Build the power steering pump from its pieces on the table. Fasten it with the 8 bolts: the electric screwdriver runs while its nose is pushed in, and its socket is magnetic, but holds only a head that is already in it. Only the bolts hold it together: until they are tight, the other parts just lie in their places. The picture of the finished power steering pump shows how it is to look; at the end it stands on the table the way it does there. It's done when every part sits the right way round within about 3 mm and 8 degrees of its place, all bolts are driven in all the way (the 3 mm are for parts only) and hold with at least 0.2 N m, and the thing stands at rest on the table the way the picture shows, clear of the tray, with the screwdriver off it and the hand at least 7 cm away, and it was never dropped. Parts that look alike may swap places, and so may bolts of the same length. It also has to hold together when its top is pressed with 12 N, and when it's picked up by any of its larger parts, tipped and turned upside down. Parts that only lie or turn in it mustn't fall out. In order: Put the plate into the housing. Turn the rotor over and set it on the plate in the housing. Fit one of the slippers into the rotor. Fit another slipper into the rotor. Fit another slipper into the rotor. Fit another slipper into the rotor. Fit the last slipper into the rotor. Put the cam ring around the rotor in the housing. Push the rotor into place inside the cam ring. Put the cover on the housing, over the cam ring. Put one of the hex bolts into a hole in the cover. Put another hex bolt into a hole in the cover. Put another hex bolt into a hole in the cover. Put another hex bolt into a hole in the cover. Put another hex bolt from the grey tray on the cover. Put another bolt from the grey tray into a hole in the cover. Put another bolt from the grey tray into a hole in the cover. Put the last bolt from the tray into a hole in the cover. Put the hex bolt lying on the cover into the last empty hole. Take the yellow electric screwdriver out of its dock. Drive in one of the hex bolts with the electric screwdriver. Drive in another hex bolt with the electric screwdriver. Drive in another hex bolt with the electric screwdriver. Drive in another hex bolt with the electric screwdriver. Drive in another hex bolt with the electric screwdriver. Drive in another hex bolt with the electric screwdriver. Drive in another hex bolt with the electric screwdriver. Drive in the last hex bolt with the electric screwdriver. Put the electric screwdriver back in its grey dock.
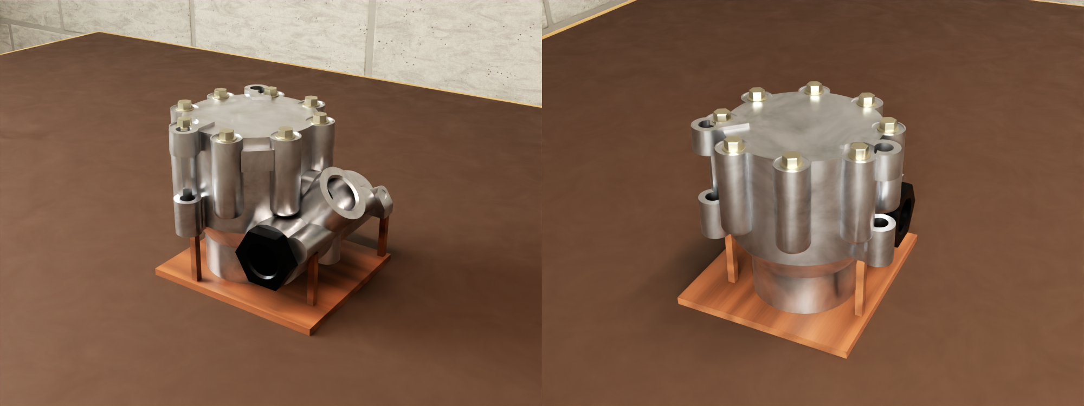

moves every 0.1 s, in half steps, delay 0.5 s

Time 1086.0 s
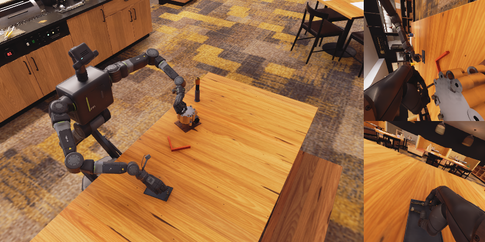C542 R467835479535593513577479439005t518532607i518562608m507543574r490540566l479539560e354777480 L498802604555567450568499573000t519464606i519449608m507455563r490457556l478458551e440744697

L492504502481500483500t500496498
L496504504
L498502500
L498502498
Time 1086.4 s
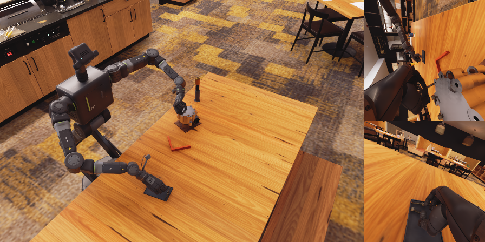C542 R467835479535593513577479439005t518532607i518562608m507543574r490540566l479539560e354777480 L498802604555565448568500573000t519464606i519449608m507455563r490457556l478458551e439745698

L498502498e498510502
Re502496496
L498500498
L500498498i501505497
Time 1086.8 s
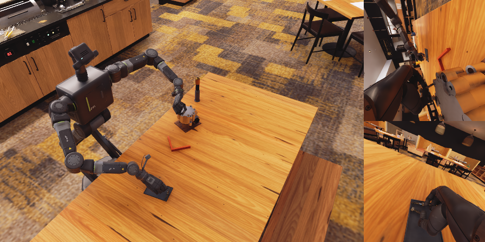C542 R467835479535593513577479439005t518532607i518562608m507543574r490540566l479539560e354777480 L498802604560556443568501573000t519464606i519449608m507455563r490457556l478458551e437746699

hold
L498500498
hold
hold
